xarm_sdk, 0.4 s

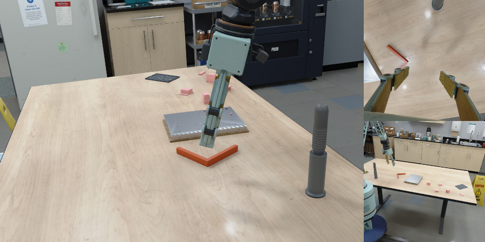R 346 -534 158, 8 -23 -97, 97 26 2, 109. Base. Camera 1176 -189 550, -82 -42 -38, -43 90 -6
arm.set_servo_cartesian([346.4, -534.5, 157.6, 178.9, 14.2, 104.6])
arm.set_gripper_position(528)
base.move(0.0, 0.0, 0.0)

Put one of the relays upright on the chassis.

arm.set_servo_cartesian([285.9, -563.8, 149.0, 180.0, 17.8, 87.3])
arm.set_gripper_position(462)
